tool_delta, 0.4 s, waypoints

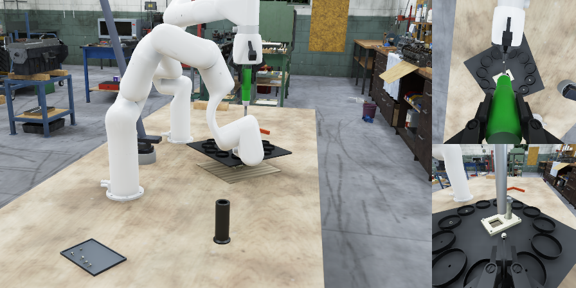R 117 471 1505, 0 22 98, 100 0 0, 2. L 114 217 1533, 1 100 -2, -99 1 -11, 34. Camera 596, 1 29 96, 100 -2 0

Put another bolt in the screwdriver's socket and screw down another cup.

R499499503500500500498 L500500499500500500466
